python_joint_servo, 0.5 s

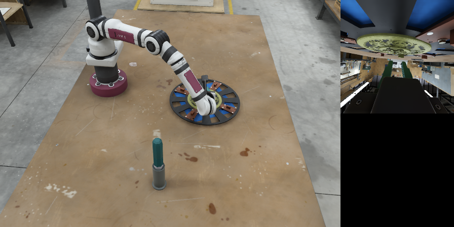R joints 31 77 59 13 114 -1, 436 -41 809, -3 92 -40, -100 -3 1, 25. Camera 385 -996 1563, -7 72 -69, 100 10 0
arm.servo_j([0.538, 1.348, 1.024, 0.230, 1.987, -0.022])
arm.gripper.move(0.025)

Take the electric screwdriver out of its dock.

arm.servo_j([0.557, 1.293, 1.063, 0.204, 1.967, -0.013])
arm.gripper.move(0.026)
